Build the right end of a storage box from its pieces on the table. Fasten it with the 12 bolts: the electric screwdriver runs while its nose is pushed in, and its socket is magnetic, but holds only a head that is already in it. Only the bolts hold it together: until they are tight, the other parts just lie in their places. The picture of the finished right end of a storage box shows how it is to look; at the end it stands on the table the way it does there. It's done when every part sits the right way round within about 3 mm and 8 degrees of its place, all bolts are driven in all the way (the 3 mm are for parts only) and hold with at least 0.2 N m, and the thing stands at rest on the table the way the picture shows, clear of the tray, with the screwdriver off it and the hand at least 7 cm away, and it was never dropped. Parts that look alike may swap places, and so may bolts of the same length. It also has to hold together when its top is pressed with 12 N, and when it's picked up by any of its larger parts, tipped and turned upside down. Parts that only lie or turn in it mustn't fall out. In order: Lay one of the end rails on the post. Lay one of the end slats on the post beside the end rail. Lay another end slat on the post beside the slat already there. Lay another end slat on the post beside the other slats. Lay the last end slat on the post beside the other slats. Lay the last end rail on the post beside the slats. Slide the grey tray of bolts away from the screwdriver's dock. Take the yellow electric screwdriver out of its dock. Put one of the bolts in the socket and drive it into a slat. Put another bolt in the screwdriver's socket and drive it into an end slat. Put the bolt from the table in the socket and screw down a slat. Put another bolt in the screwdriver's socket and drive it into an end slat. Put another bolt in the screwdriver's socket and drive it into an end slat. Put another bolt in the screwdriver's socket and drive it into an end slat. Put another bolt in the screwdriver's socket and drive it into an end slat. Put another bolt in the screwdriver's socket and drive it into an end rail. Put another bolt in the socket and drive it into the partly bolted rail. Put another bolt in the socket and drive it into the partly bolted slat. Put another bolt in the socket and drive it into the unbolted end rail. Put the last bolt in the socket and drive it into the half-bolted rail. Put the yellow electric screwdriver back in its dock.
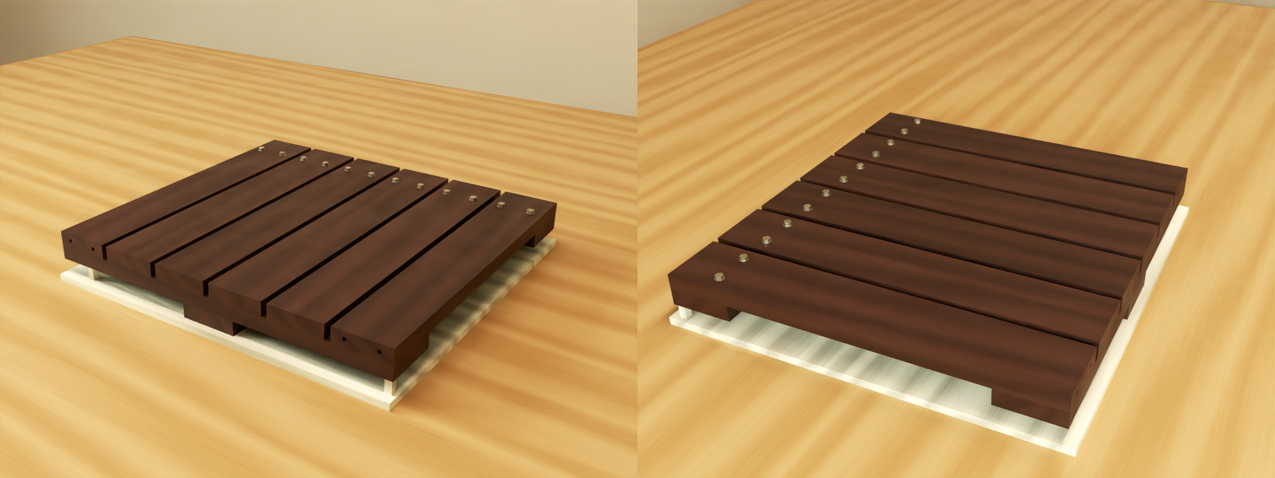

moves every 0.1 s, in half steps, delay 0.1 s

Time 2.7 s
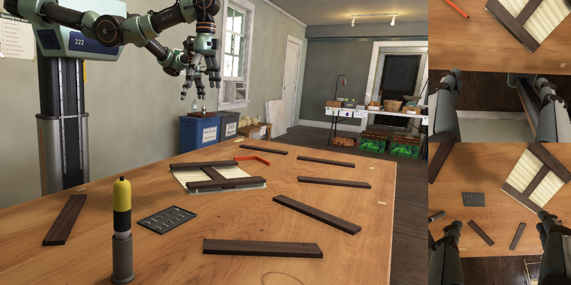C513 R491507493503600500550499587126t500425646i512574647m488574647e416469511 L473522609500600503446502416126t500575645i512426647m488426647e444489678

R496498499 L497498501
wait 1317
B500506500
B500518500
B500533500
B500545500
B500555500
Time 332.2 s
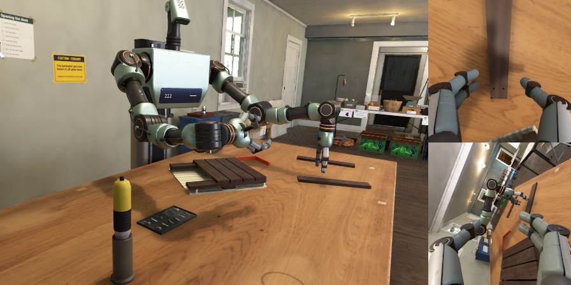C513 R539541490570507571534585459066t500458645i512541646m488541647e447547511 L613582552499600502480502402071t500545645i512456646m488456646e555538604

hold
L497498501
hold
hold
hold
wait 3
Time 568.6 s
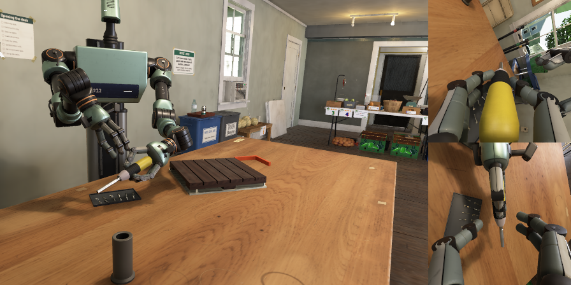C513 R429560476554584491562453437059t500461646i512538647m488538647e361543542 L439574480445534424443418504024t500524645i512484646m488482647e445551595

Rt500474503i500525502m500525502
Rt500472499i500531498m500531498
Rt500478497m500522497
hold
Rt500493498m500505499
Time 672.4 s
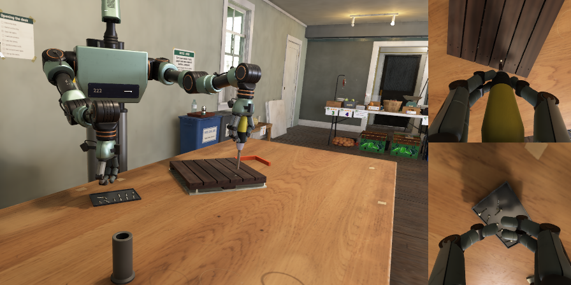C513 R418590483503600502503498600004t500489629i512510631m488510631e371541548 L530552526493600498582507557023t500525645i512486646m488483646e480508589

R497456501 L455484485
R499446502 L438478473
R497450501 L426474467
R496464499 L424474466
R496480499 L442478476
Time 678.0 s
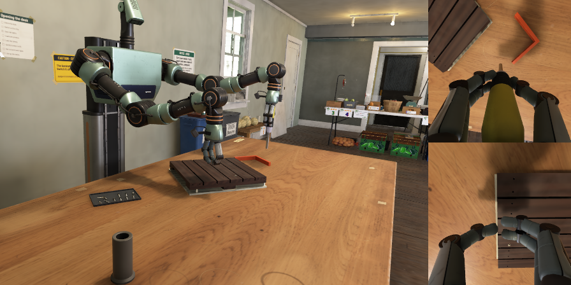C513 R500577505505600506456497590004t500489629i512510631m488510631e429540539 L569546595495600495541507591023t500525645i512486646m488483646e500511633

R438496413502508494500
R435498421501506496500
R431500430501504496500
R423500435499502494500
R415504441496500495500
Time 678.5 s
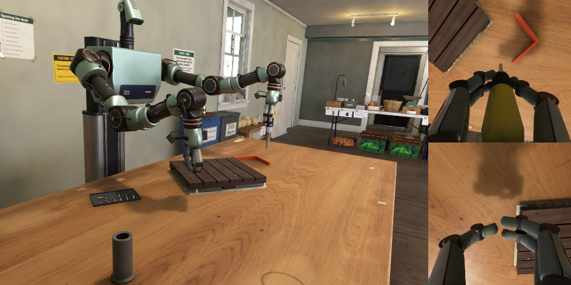C513 R486577485510599507461497592004t500489629i512510631m488510631e419543527 L569546595495600495541507591023t500525645i512486646m488483646e500511633

R408506446495496497500
R405508458496494499500
R400512470494492501500
R401514482494490501500
R397516492494486501500
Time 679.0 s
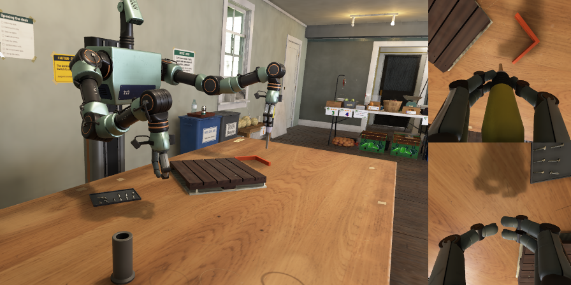C513 R460580472512599503457502590004t500489629i512510631m488510631e391552517 L569546595495600495541507591023t500525645i512486646m488483646e500511633

R401516504496484502500
R405518513497482505500
R406520526498480506500
R404520537500478507500
R405522545502476508500
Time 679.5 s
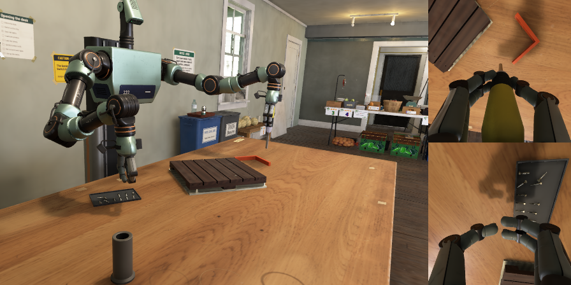C513 R434585475508600501443504582004t500489629i512510631m488510631e360552513 L569546595495600495541507591023t500525645i512486646m488483646e500511633

R411522547501476510500
R433516539502480508500
R454510529503486507500
R477502516
hold
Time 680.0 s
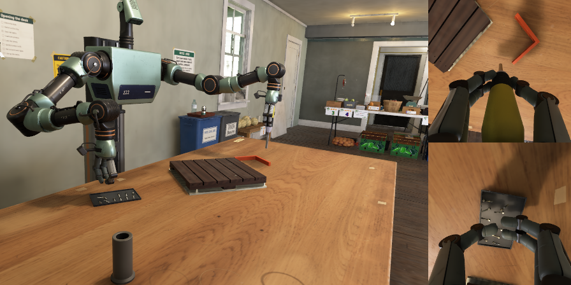C513 R417590484501600503429499571004t500489629i512510631m488510631e341543511 L569546595495600495541507591023t500525645i512486646m488483646e500511633

hold
R498498503
R498498503
hold
hold
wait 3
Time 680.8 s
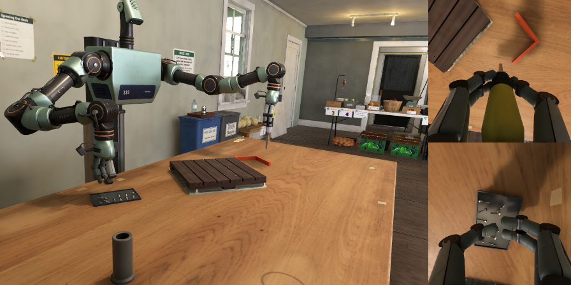C513 R417590485501600503429498571004t500489629i512510631m488510631e341543511 L569546595495600495541507591023t500525645i512486646m488483646e500511633

hold
hold
hold
hold
hold
hold
hold
hold
hold
hold
hold
hold
hold
hold
hold
hold
hold
hold
hold
Li500515493
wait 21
R497504501
R497520501500504500500
R497536501500508500500
R496542499500510500500
R497538501
R497528501
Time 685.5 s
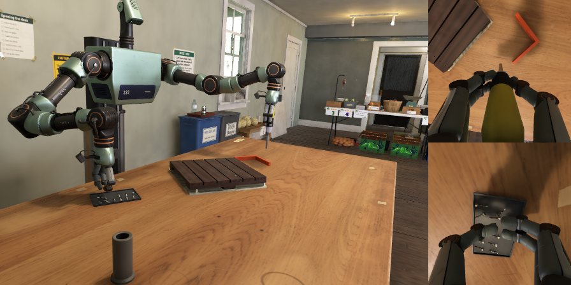C513 R416597484501600504433498574004t500489629i512510631m488510631e342547514 L569546595495600495541507591023t500525645i512486646m488483646e500511633

R499516502
R497506505498502499500
R494500508 Lt500478491
R491496511
R489496512
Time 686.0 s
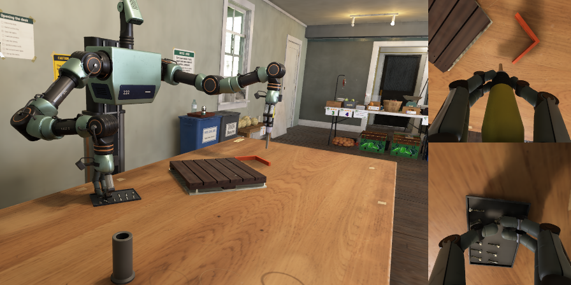C513 R416602485501600503434499575004t500489629i512510631m488510631e341549516 L569546595495600495541507591023t500525645i512486646m488483646e500511633

R488498514
R491494511
R493488507
R496482502500512500500
R498482499500536500500
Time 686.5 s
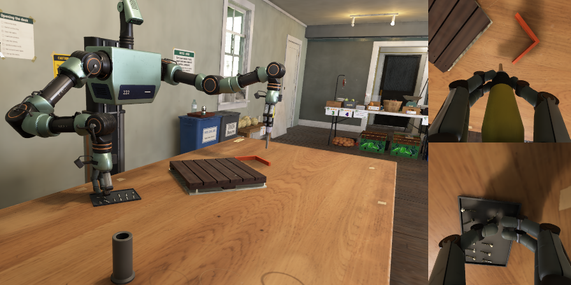C513 R414600487501600503434499575004t500489629i512510631m488510631e338546515 L569546595495600495541507591023t500525645i512486646m488483646e500511633

R501482496501564498500
R502484494501586498500
R500484493500600500500
R500484493500604500500
R500484493500608500500
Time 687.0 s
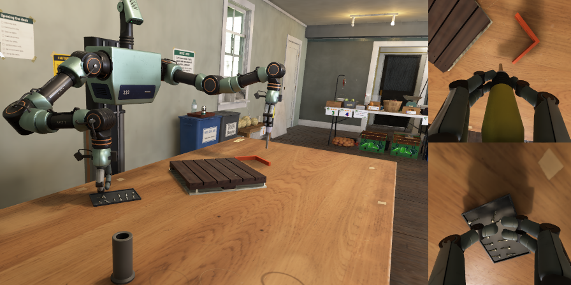C513 R414596485504600501499499600004t500489629i512510631m488510631e338543512 L569546595495600495541507591023t500525645i512486646m488483646e500511633

R500484493500606500500
R502484494500608500500
R502484494500608500500
R501486496500606500500
R501484496500606500500
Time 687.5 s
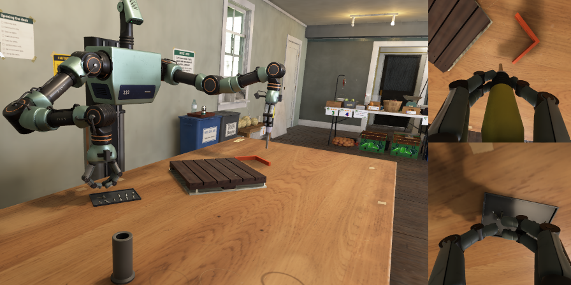C513 R414593483503600498577498564004t500489629i512510631m488510631e340542511 L569546595495600495541507591023t500525645i512486646m488483646e500511633

R501484496500600500500
R501486496500590500500
R499490497500566500500
R498494499500532500500
hold
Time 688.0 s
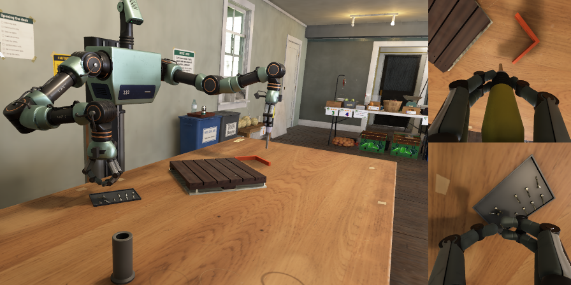C513 R414590483501600496599499487004t500489629i512510631m488510631e341542510 L569546595495600495541507591023t500525645i512486646m488483646e500511633

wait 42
Li500515494
hold
hold
hold
hold
hold
R498492503
R498486503
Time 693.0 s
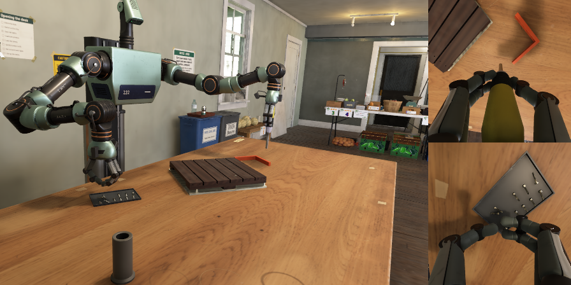C513 R414590482501600497599499483004t500489629i512510631m488510631e341541510 L569546595495600495541507591023t500525645i512486646m488483646e500511633

R497478501
R497470501
R498472503
R498480503
R497490501
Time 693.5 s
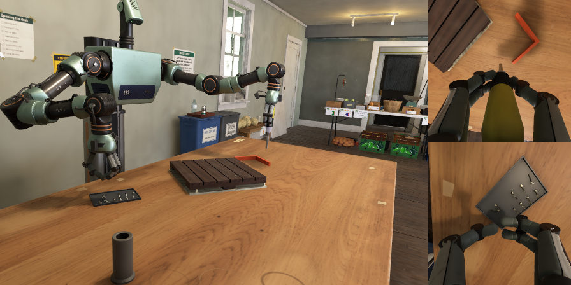C513 R414584482501600496599499483004t500489629i512510631m488510631e340537507 L569546595495600495541507591023t500525645i512486646m488483646e500511633

R497494501
hold
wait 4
B499500495
B496499484
B492498469
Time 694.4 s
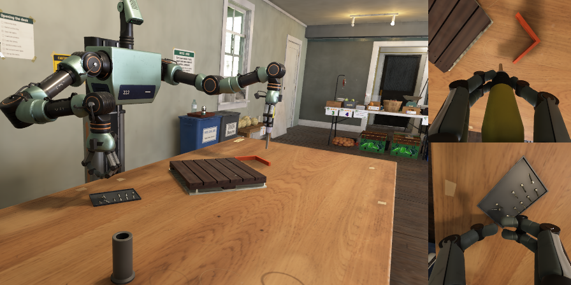C513 R413584482501600496598499482004t500489629i512510631m488510631e340537507 L569546593495600495542507590023t500525645i512486646m488483646e500511632

B488497454
B486497442
B483496433
B482496428
B482496426
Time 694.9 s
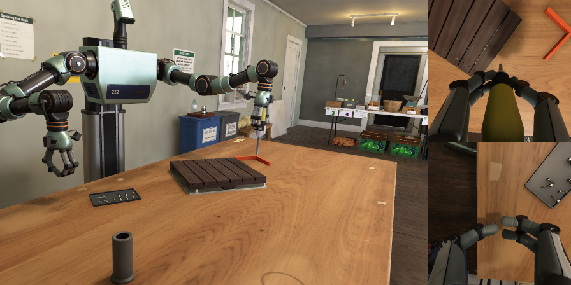C513 R371584483500600496592499461004t500489629i512510631m488510631e305537524 L548546556494600496561507579023t500525645i512486646m488483646e490511609

B482497427
B483497431
B484497437
B487497448
B490497460
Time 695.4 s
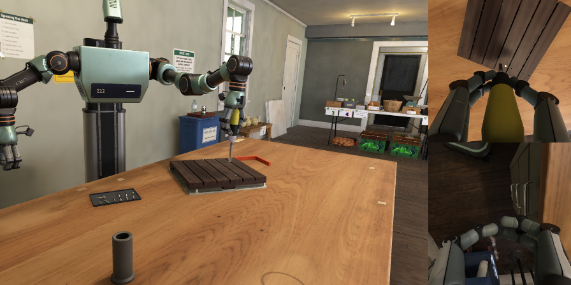C513 R328584494499600496580498440004t500489629i512510631m488510631e274537550 L517546523493600498578507562023t500525645i512486646m488483646e474511588

B494498475
B497499488
hold
hold
hold
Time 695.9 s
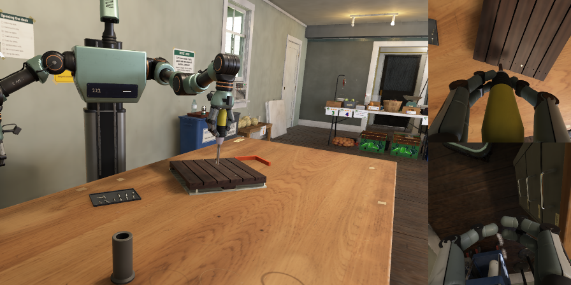C513 R321584497499600497577499436004t500489629i512510631m488510631e269537555 L511546517493600498581507558023t500525645i512486646m488483646e470511584

hold
hold
hold
hold
hold
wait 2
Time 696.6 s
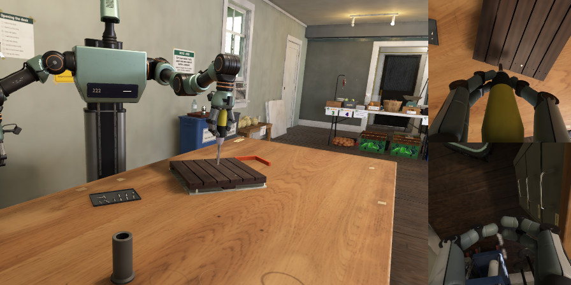C513 R321584497499600497577499436004t500489629i512510631m488510631e269537555 L511546517493600498581507558023t500525645i512486646m488483646e470511585

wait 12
R504496498498508499500
R513494484497520498500
R528494466496540495500
R544494448496562492500
R557494437495578489500
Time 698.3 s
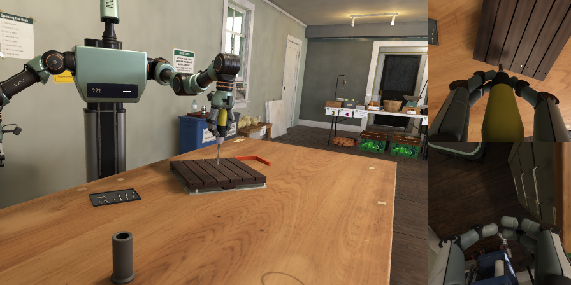C513 R324584493500600495566496425004t500489629i512510631m488510631e274542554 L511546517493600498581507558023t500525645i512486646m488483646e470511585

R567492432495586489500
R574490436499588490500
R583490440502590489500
R586492447504590491500
R591494453505590489500
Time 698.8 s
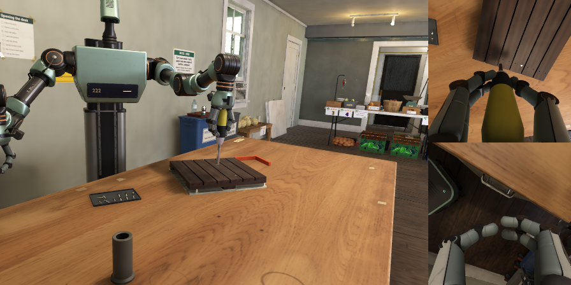C513 R342582476505600493495493400004t500489629i512510631m488510631e304554544 L511546517493600498581507558023t500525645i512486646m488483646e470511585

R590498462507586490500
R594502467510584492500
R593502476511580495500
R592502484509572497500
R594502493511570498500
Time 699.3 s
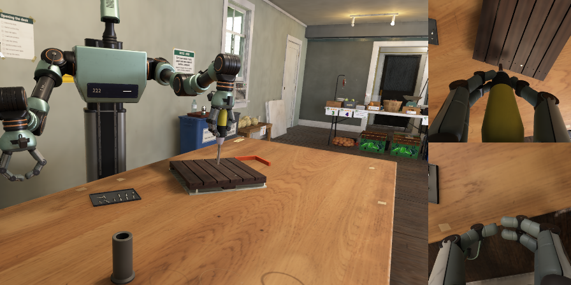C513 R368583465508600496426503433004t500489629i512510631m488510631e331551537 L511546517493600498581507558023t500525645i512486646m488483646e470511585

R590504502513568499500
R590508512512568501500
R591512522511566502500
R590514531508562506500
R585514538506558506500
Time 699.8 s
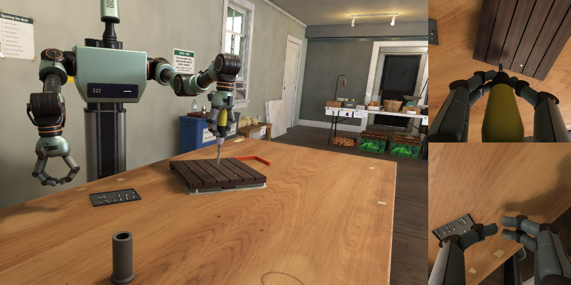C513 R393585465507600503401508490004t500489629i512510631m488510631e352542535 L511546517493600498581507558023t500525645i512486646m488483646e470511585

R583516545503556509500
R575518550501552510500
R562516548499544509500
R541510537498530506500
R523504523499518504500
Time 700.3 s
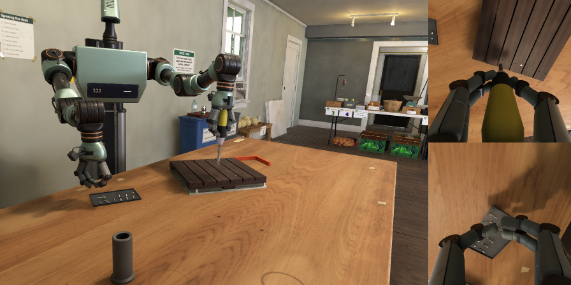C513 R414590475501600504407499538004t500489629i512510631m488510631e367539542 L511546517493600498581507558023t500525645i512487646m488483646e470511585

R508500510
hold
hold
hold
hold
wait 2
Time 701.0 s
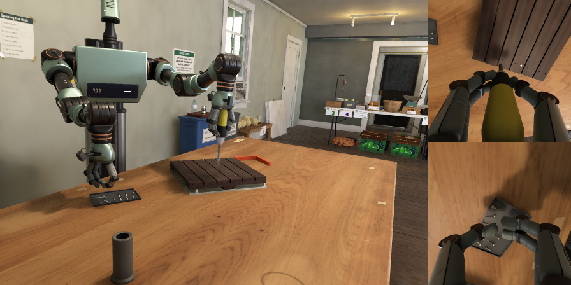C513 R417591478499600504411498545004t500489629i512510631m488510631e370538543 L511546517493600498581507558023t500525645i512487646m488483646e470511585

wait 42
R497500501
R498512496498492499500
R497526491499482497500
R495534489501480498500
R493534488500482500500
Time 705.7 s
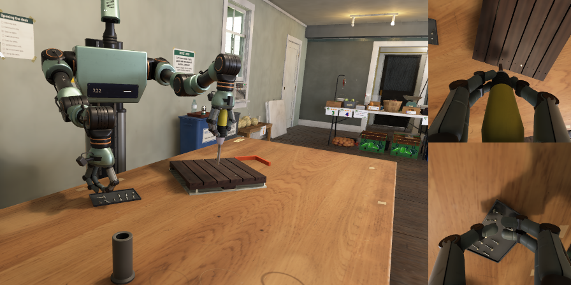C513 R417596476499600504407498536004t500489629i512510631m488510631e369536541 L511546517493600498581507558023t500525645i512487646m488483646e470511585

R496528495
R497520501498496499500
R499512502
R498510503t500504500i500496500m500496500
R498504503500500500500t500505500i500495500m500495500
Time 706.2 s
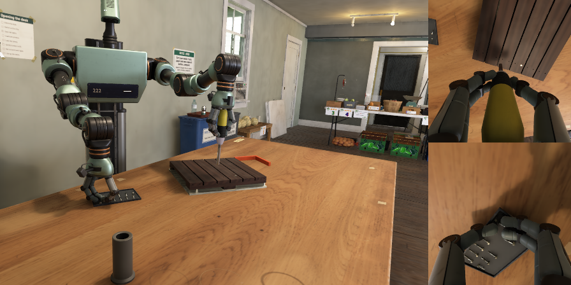C513 R417602475499600503405498531003t500489629i512510631m488510631e369534540 L511546517493600498581507558023t500525645i512487646m488483646e470511585

Rt500505500i500495500m500495500
R495500504t500501499i500499499m500498499
Rt500506496i500495497m500495497
Rt500510493i500492495m500491495
Rt500511492i500491495m500491494
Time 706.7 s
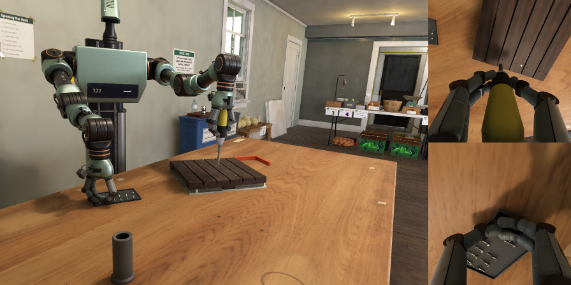C513 R417603475499600504405498531000t500495628i512504629m488503629e369534540 L511546517493600498581507558023t500525645i512487646m488483646e470511585

Rt500508495i500493497m500494497
Rt500509495i500492496m500494497
R498498503m500494497
R498496503t500509494i500491495m500493496
R498492503t500508495i500492496m500494497
